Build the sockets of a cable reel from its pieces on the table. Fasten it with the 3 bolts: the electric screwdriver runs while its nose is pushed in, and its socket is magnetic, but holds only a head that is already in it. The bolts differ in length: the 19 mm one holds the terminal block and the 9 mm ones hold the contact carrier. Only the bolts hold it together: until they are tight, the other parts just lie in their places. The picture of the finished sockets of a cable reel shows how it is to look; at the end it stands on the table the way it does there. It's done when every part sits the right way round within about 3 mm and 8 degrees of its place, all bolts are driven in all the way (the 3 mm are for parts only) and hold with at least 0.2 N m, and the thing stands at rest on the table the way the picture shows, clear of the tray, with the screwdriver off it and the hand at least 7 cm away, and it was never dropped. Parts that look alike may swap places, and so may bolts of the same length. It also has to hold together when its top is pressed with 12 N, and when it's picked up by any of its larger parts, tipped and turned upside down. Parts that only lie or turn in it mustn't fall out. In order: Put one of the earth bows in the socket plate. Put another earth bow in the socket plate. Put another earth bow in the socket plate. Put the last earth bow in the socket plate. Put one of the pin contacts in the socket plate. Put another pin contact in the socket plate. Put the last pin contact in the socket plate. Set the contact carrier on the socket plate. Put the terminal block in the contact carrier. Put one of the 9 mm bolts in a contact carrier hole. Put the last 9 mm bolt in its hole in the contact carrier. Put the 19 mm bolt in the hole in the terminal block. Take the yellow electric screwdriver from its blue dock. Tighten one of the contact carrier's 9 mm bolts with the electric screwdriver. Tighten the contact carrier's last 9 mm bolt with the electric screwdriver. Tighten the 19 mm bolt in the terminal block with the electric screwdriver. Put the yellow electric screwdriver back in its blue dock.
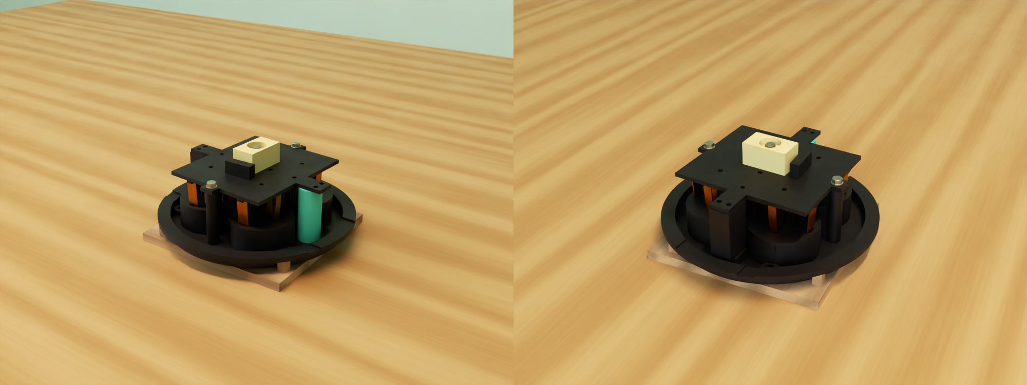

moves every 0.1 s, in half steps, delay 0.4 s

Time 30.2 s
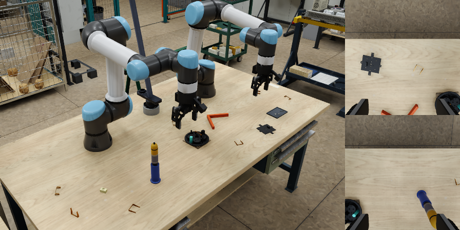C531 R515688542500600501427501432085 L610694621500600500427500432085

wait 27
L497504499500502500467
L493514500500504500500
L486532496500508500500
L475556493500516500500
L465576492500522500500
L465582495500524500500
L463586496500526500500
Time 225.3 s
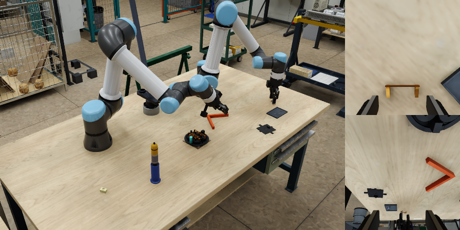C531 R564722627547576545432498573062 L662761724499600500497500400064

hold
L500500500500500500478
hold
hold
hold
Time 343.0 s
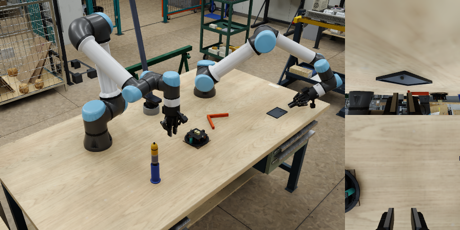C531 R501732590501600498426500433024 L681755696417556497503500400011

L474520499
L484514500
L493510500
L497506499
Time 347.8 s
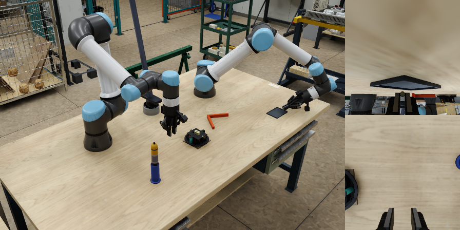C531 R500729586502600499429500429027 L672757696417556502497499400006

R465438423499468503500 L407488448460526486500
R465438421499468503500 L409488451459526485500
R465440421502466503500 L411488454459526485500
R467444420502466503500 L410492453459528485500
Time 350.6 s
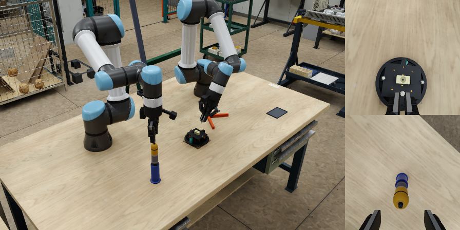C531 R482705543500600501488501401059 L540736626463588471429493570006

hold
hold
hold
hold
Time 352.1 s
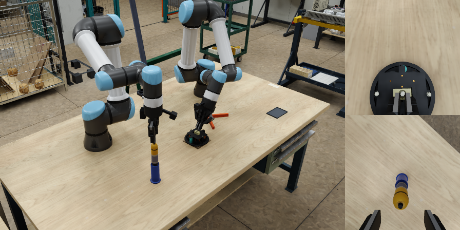C531 R482705543500600501488501401059 L536746623465589470433499575006

L501500502
L501502502
hold
L500502500
L500502500
hold
L500502500
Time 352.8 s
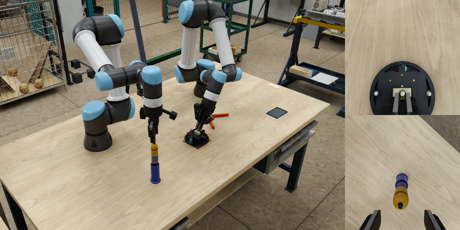C531 R482705543500600501488501401059 L536746623465589470433499575006

hold
L500502500
hold
hold
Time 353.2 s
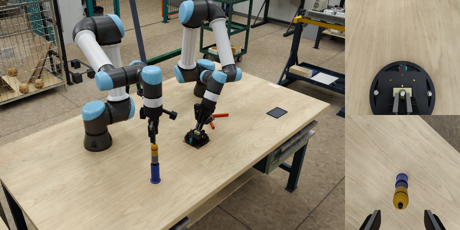C531 R482705543500600501488501401059 L536746623465589470433499575006

L500502500
hold
hold
hold
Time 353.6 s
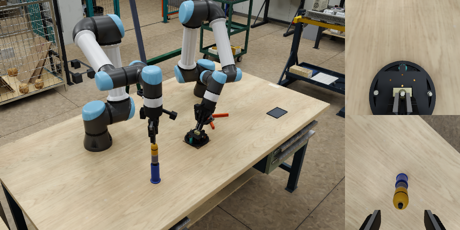C531 R482705543500600501488501401059 L536747623465589470433499575006

L499502498
hold
L498500501
L499500503
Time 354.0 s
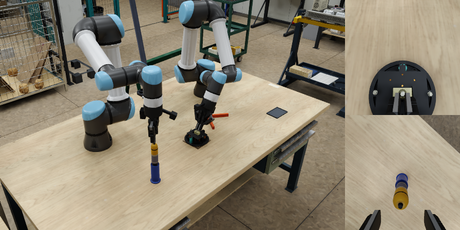C531 R482705543500600501488501401059 L536747623465589470433499575006

L501502502
L500504500
hold
hold
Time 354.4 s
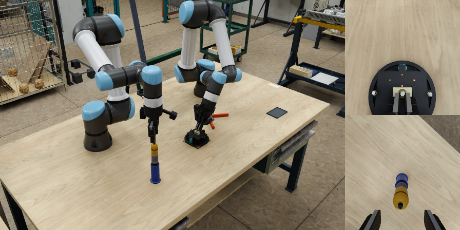C531 R482705543500600501488501401059 L536747623465589470433499575006

hold
hold
hold
hold
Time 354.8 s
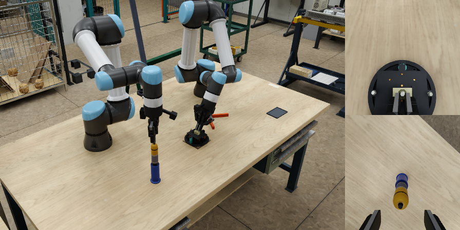C531 R482705543500600501488501401059 L536748623465589470433499574006

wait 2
L500502500500500500514
L500502500500500500508
L500500500
hold
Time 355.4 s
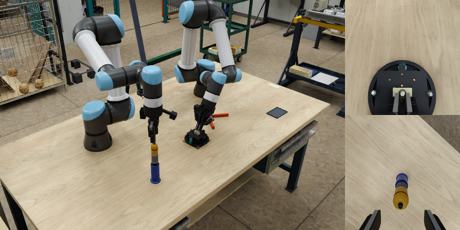C531 R482705543500600501488501401059 L536748623465589470433499575006

hold
hold
L503492501
L507478505
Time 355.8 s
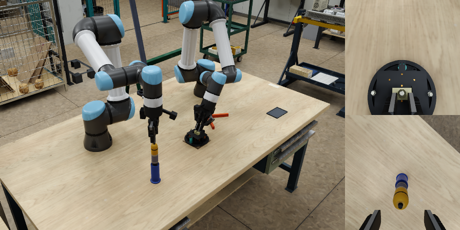C531 R482705543500600501488501401059 L536748623465589470433499575014

L509472508
L507474508
L505484504
hold
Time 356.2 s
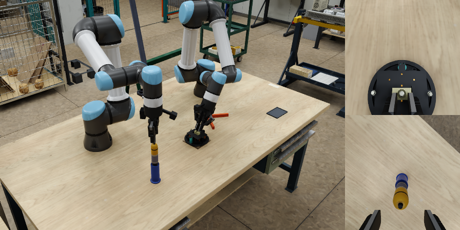C531 R482705543500600501488501401059 L536747623465589470433499574014

hold
L500500500
hold
hold
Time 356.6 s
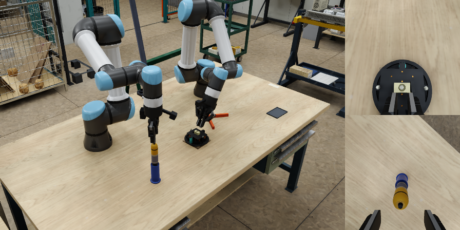C531 R482705543500600501488501401059 L538742625465589470433499574014

hold
hold
hold
hold
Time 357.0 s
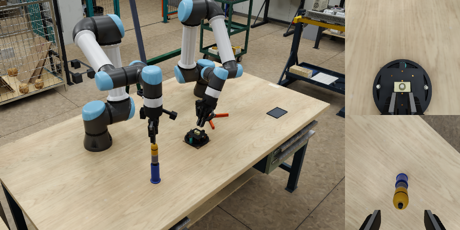C531 R482705543500600501488501401059 L538742625465589470433499574014

hold
hold
hold
hold
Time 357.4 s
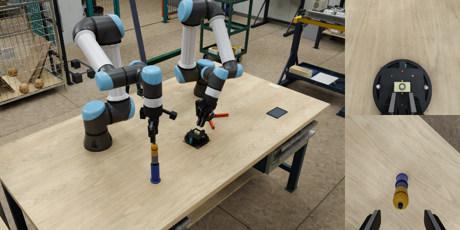C531 R482705543500600501488501401059 L538742625465589470433499574014

hold
hold
hold
hold
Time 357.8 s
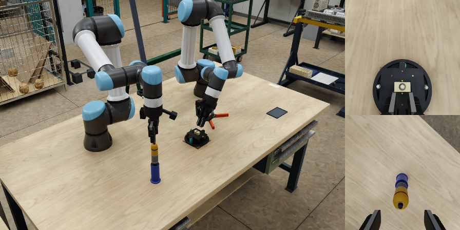C531 R482705543500600501488501401059 L538742625465589470433499575014

hold
hold
hold
hold
